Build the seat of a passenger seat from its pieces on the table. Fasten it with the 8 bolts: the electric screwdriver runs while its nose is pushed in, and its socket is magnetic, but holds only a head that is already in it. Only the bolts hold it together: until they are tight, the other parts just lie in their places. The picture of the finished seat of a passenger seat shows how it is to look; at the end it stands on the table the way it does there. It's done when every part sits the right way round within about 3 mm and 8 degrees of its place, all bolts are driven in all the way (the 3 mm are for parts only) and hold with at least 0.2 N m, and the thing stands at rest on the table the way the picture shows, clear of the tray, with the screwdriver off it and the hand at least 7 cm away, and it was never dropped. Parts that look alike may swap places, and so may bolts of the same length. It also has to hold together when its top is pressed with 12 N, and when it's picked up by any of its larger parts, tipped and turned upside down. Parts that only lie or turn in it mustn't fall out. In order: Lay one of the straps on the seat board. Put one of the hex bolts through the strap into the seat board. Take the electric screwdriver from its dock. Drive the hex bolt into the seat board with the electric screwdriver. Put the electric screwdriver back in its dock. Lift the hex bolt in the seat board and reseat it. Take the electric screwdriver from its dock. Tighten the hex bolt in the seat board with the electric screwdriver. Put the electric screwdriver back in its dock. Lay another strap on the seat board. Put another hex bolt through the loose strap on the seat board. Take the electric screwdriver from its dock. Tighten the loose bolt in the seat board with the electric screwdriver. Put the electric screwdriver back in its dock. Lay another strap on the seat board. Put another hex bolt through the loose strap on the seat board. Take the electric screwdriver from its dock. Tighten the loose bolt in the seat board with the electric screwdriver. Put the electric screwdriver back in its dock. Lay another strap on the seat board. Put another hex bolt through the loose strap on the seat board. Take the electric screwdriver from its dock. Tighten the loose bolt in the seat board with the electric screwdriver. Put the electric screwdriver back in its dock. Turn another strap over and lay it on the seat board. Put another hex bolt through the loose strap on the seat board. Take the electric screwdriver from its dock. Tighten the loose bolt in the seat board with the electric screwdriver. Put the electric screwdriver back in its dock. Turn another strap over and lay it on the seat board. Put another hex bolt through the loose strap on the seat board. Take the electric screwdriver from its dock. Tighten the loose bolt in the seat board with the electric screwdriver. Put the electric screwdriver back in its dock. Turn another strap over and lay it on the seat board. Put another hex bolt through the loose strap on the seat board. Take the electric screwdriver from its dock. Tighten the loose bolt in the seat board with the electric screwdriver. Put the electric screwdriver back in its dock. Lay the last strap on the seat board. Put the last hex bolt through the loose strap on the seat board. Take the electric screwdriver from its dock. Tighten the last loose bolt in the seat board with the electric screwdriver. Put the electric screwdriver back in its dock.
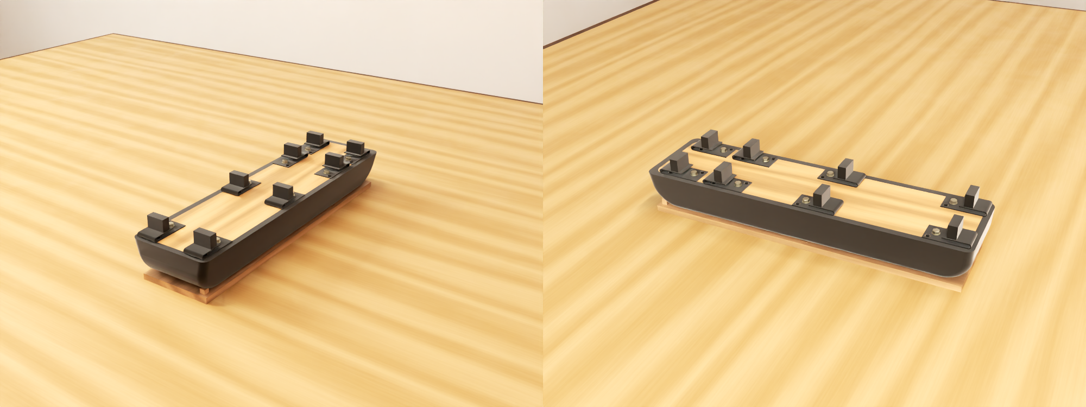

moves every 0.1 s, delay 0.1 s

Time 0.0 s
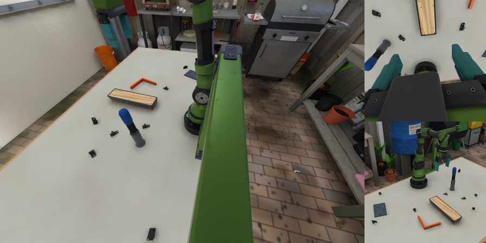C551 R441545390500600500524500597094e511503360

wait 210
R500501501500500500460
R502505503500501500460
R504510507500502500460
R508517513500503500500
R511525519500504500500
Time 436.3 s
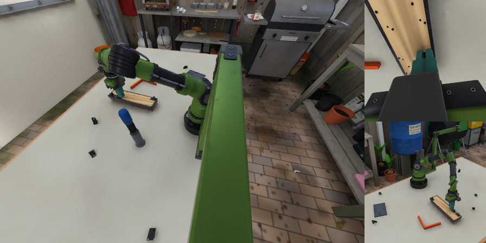C551 R409619396493600503467500406005e459540337

R500502500
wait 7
R500500500
R500499500
R500499499
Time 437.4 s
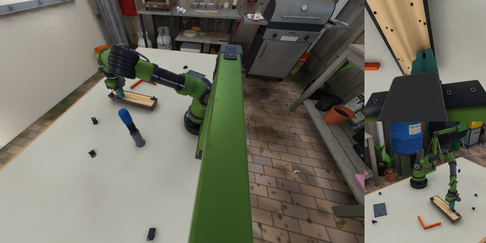C551 R409620396493600503467500406005e459540337

R499499498
hold
R499500498
R500501499
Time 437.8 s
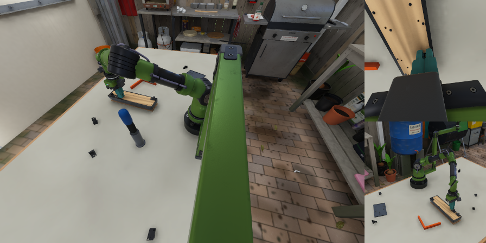C551 R409620396493600503467500406005e459540336

R500502500
R500503501
hold
hold
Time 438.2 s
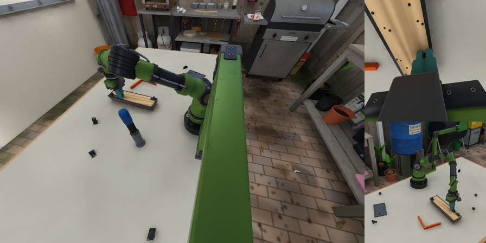C551 R409620396493600503467500406005e459540336

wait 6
R501501500
R501499500
R501499500
R501499501
hold
R501500500
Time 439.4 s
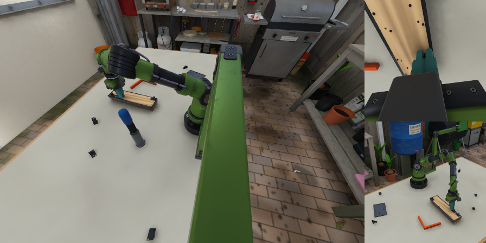C551 R409620396493600503467500406005e460540336

hold
R500501500
R500501500
R500502499
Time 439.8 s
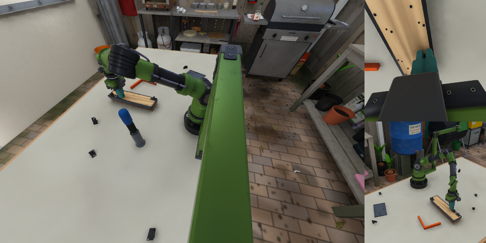C551 R409620396493600503467500406005e460539336

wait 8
R500500499
R500498499
R499498500
hold
